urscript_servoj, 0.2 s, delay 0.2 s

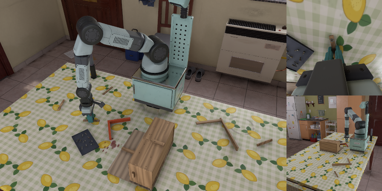R joints 39 56 -4 116 23 8 3, 297 -302 774, 0 0 -100, -92 -38 0, 12. Camera 1009 379 1735, -69 -33 -64, -42 91 -2
servoj([0.6812, 0.9806, -0.0710, 2.0303, 0.4086, 0.1474, 0.0519])
rq_move(222)

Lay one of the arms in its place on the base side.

servoj([0.6058, 0.9367, -0.1284, 2.0520, 0.4146, 0.1759, 0.0861])
rq_move(232)
